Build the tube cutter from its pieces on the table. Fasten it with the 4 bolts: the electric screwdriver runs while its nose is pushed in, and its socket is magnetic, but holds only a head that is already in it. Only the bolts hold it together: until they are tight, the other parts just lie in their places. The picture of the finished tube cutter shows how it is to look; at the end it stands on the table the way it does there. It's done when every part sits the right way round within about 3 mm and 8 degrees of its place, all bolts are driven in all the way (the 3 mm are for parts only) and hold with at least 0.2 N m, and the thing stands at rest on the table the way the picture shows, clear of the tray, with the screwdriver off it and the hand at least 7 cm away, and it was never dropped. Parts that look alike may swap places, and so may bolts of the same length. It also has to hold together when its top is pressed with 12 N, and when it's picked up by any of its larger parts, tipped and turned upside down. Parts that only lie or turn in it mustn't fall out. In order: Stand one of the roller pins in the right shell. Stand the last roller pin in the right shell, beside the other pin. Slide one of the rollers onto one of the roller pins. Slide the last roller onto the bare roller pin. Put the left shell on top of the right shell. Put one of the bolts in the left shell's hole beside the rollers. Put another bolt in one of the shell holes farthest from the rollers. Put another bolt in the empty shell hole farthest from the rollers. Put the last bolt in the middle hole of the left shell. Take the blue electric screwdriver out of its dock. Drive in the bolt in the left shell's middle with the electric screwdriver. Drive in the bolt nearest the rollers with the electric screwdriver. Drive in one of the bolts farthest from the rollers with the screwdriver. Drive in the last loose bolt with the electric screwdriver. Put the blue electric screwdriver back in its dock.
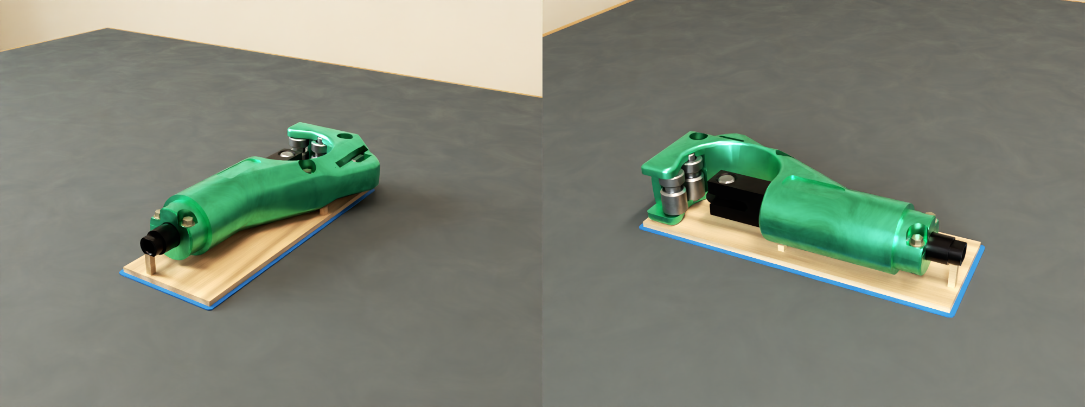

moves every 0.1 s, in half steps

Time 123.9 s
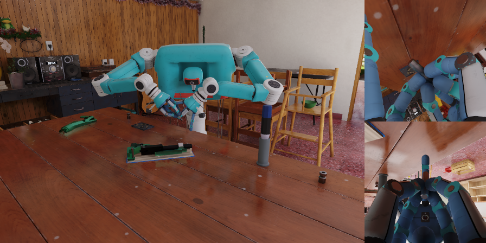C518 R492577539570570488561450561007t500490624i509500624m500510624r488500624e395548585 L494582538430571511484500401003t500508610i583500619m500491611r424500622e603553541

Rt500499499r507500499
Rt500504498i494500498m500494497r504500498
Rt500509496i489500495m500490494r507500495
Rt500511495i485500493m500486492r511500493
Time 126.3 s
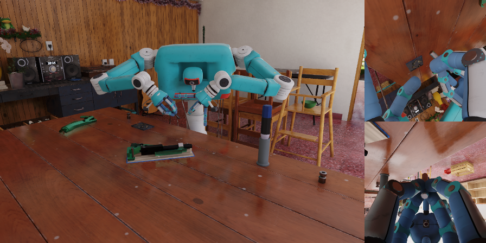C518 R488574537568572488562452562004t500491623i508500623m500508624r491500623e393545585 L509574535430571511484500401020t500516611i596500609m500483611r403500608e616548543

R446492445498492528500i487498493m501487492r511498494 L568466482498500486500i501500499
R443498433499490532500i487498493m501487493r511498494 L577480479496500478500
R442504431498488534500i487498493m501487493r511498494 L582492480497500474500i502500498
R444506431498486534500i487498493m501487493r511498494 L586496481496500472500i502500498
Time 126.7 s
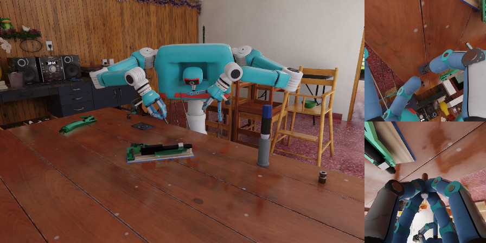C518 R475575523551586491566468568004t500491623i508500623m500508624r491500623e396536577 L526570531441580510484500401020t500516611i595500610m500483611r404500608e626538544

R444506431499486534500i487498493m501487493r511498494 L588496480496500472500e541450511
R447504432499488534500i487498493m501487493r511498494 L587496478496500472500i503500497
R444506431499488534500i487498493m501487493r511498495 L583496476496502472500
R442506430499486534500i487498493m501487493r511498495 L576496476497502474500
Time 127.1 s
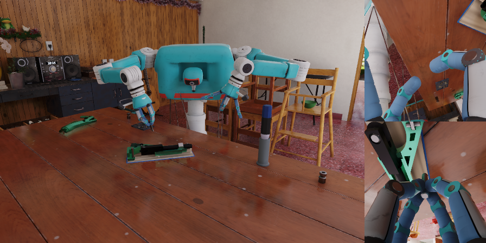C518 R462578508528596495564485575004t500491623i508500623m500508624r491500623e405530568 L545570526460591507484500401020t500516611i594500610m500483611r404500608e634529547

R442510431501486533500i487498493m501487493r511498494 L561496482496500478500
R445512433503486532500i487498493m501487493r511498494 L542496488497500484500
R455518445502490527500i487498493m501487493r511498494 L524498495
R469526465501494518500i487498493m501487493r511498494 L508498500499500496500
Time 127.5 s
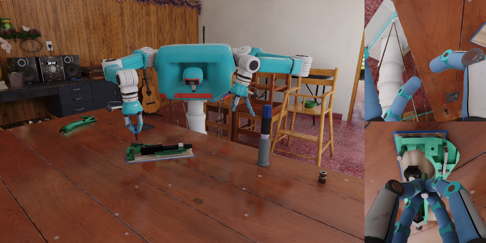C518 R450582493506600499559497581004t500491623i508500623m500508624r491500623e418525560 L556570522471595506483501401020t500516611i594500610m500483611r404500608e637525549

R482532482501496510500i487498493m501487493r511498494
R491536490499498504500i487498493m501487493r511498494
R497538497499500502500i487498493m501487493r511498494
R501534502i487498493m502488493r511498494
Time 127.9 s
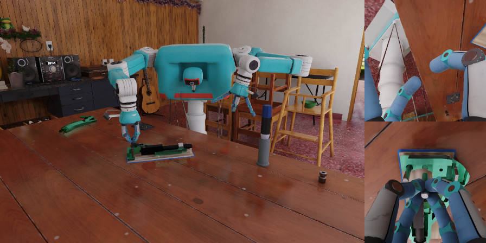C518 R448590490501600500557499582004t500491623i508500624m500508624r491500623e424529558 L556570522472596505483500401020t500516611i594500610m500483611r404500608e637525549

R501520502i487498493m502488493r511498494
R501506502i487498493m502488493r511498494
Ri487498493m502488493r511498494
Ri487498493m502488493r511498494
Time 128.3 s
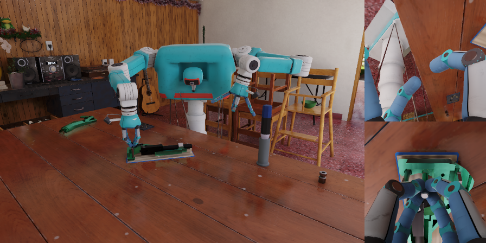C518 R448593490501600500557499582004t500491623i508500624m500508624r491500623e424530558 L556570522472596505483500401020t500516611i594500610m500483611r404500608e637525549

Ri487498493m502488493r511498494
Ri487498493m502488493r511498494
Ri487498492m502488493r510497494
Ri487497492m502488493r510497494
Ri487497492m502488493r510497494
Ri487497493m502488493r511497494
Ri487497493m502488493r511497494
Ri487497493m502488493r511497494
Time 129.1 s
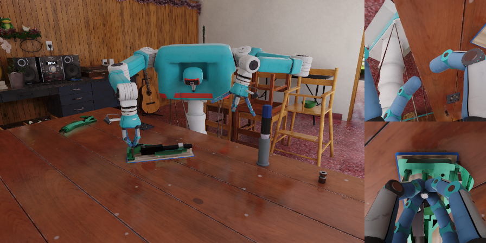C518 R448593490501600500557499582004t500491623i508500623m500508624r491500623e424530558 L556570522472596505483500401020t500516611i594500610m500483611r404500608e637525549

Ri487497493m502488493r511497494
R501498502i487497492m502488493r510497494
R499502502499500498500i487497493m502488494r510497495
R499504502i487497493m502488494r510497495
R499504502i487497493m502488494r510497495
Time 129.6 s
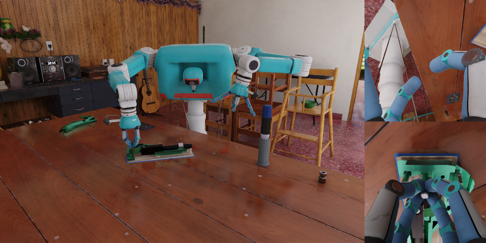C518 R447594490502600500557499582004t500491623i508500623m500508624r491500623e424531558 L556570522472596505483500401020t500516611i594500610m500483611r404500608e637525549

R501504502i487497492m502488493r511497494
R501504502i487497492m502488493r511497494
R499504502i487497493m502488493r511497494
R499504502i487497493m502489493r511497494
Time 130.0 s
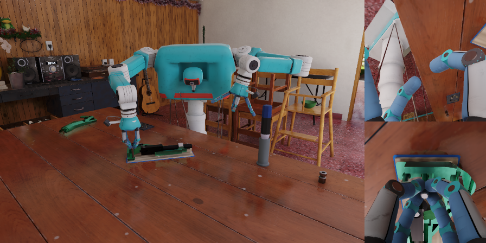C518 R447596491502600500557499582004t500491623i508500623m500508624r491500623e424532559 L556570522472596505483500401020t500516611i594500610m500483611r404500608e637525549

R499504502i487497493m502489493r511497494
R501504502i487497493m502489494r511497494
R501504502i487497493m502489494r510497494
Ri487497493m502489494r510497494
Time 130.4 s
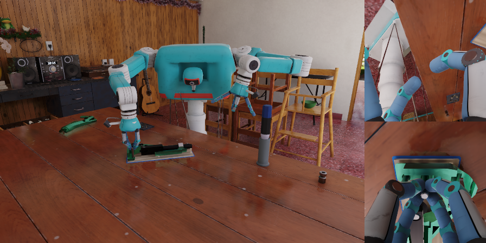C518 R447597491502600500557499582004t500491623i508500623m500508624r491500623e424532559 L556570523472596505483500401020t500516611i594500610m500483611r404500608e637525549

R501496502i487497493m502489494r510497495
Ri487497493m502489494r510497495
Ri487497493m502489494r510497495
Ri487497493m502489494r511497494
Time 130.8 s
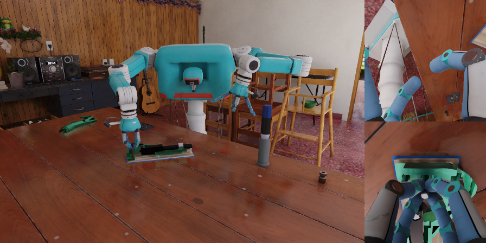C518 R447597491502600500557499582004t500491623i508500623m500508624r491500623e424532559 L556570522472596505483500401020t500516611i594500610m500483611r404500608e637525549

Ri487497493m502489494r511497494
R500498500i487497492m502489494r510497494
Ri487497492m502489494r510497494
R501498502i487497492m502489494r510497494
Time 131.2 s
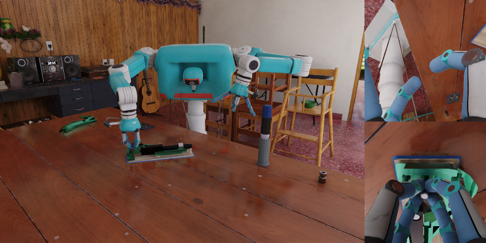C518 R447597490502600500557499582004t500491623i508500623m500508624r491500623e425532558 L556570523472596505483500401020t500516611i594500610m500483611r404500608e637525549

Ri487497493m502489494r510497495
Ri487497493m502489494r510497495
Rt500507497i490497495m501491496r508497496
Rt500503499i496499498m501497499r503499499
R498496501t500499500i501500500m500501500r499500500
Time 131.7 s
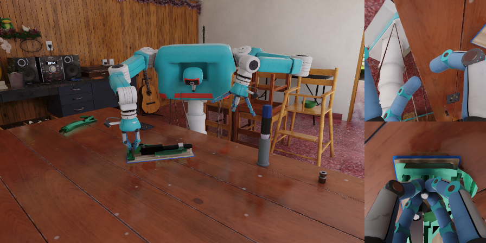C518 R447597491502600500557499582005t500491624i508500623m500509624r490500623e424532559 L556570523472596505483500401020t500516611i594500610m500483611r404500608e637525549

Rt500498500i502500500m500502500r498500500
Rt500497499i503500499m500503499r497500499
Rt500496499i504500499m500504499r496500499
Rt500490500i511500500m500511500r489500500
